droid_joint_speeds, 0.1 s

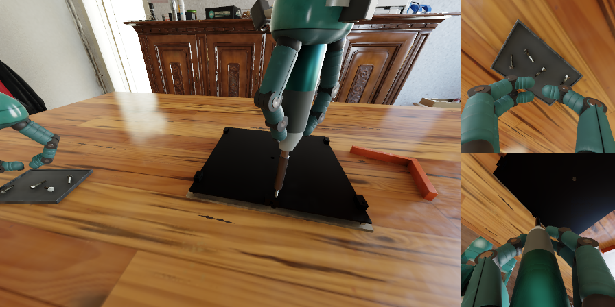R joints 126 55 -106 122 102 -64 142, 385 -97 923, 1 -1 -100, 54 -84 1, 24, tips 0 -22 145, 12 19 146, -12 18 146. L joints 110 76 -125 94 -73 49 150, 484 380 804, 0 0 -100, -51 86 0, 10, tips 0 14 129, 12 -13 131, -12 -13 131. Torso joints 446. Base. Camera 194 -6 1007, 84 -6 -54, -7 -100 0

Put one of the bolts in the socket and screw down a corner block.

[-0.02, -0.02, -0.01, -0.01, -0.02, 0.01, 0.01, 0.93, 0.000, 0.000, 0.000, 0.000, 0.000, 0.000, 0.000, 0.000, 0.000, 0.00, 0.00, 0.00, 0.00, 0.00, 0.00, 0.00, 0.92, 0.000, 0.000, 0.000, 0.000, 0.000, 0.000, 0.000, 0.000, 0.000, 0.000, 0.000, 0.000, 0.00]
